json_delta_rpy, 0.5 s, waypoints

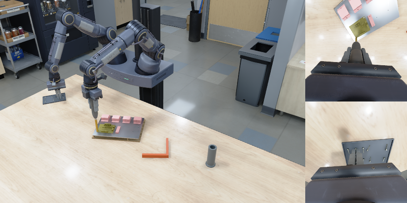R 490 -269 15, -1 0 -100, 83 -56 -1, 2. L 612 222 193, 2 -2 -100, 13 99 -2, 31. Base. Camera 1390 1195 1007, -67 -51 -54, -60 80 -2

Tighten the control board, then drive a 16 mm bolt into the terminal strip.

{"right": {"position": {"x": 0.0, "y": 0.0, "z": -1.7}, "rotation": {"roll": 0.1, "pitch": -0.9, "yaw": 0.5}, "grip": 0.00}, "left": {"position": {"x": -1.1, "y": -0.7, "z": 7.7}, "rotation": {"roll": 0.4, "pitch": 0.1, "yaw": -0.1}, "grip": 0.00}, "base": {"forward": -0.1, "left": 0.0, "turn_left": 0.0}}
